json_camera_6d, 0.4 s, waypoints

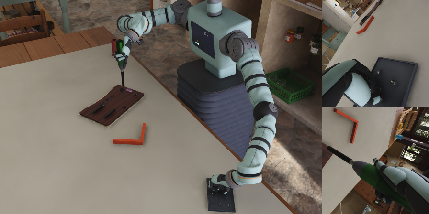R -216 -214 1466, -87 43 25, 16 72 -68, 0, tips 56 80 66, 17 31 73, 4 22 58. L 212 322 1254, -1 80 60, 87 30 -38, 0, tips 14 -33 90, 16 -44 91, 6 -36 61. Base. Camera 1003, 0 -80 -59
{"right": {"position": [-0.216, -0.214, 1.466], "rotation": [0.469, 0.546, 0.694, 0.162, 0.720, -0.675], "gripper": 0.000, "thumb": [0.056, 0.080, 0.066], "index": [0.017, 0.031, 0.073], "middle": [0.004, 0.022, 0.058]}, "left": {"position": [0.212, 0.322, 1.254], "rotation": [0.485, -0.517, 0.706, 0.875, 0.297, -0.384], "gripper": 0.000, "thumb": [0.014, -0.033, 0.090], "index": [0.016, -0.044, 0.091], "middle": [0.006, -0.036, 0.061]}, "base": [0.000, 0.000, 0.000]}

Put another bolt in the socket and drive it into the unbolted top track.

{"right": {"position": [-0.216, -0.214, 1.466], "rotation": [0.473, 0.544, 0.693, 0.162, 0.720, -0.675], "gripper": 0.000, "thumb": [0.054, 0.080, 0.068], "index": [0.017, 0.029, 0.066], "middle": [0.005, 0.025, 0.050]}, "left": {"position": [0.212, 0.318, 1.251], "rotation": [0.485, -0.516, 0.706, 0.874, 0.294, -0.386], "gripper": 0.000, "thumb": [0.014, -0.034, 0.089], "index": [0.016, -0.042, 0.091], "middle": [0.006, -0.036, 0.059]}, "base": [0.000, 0.000, 0.000]}
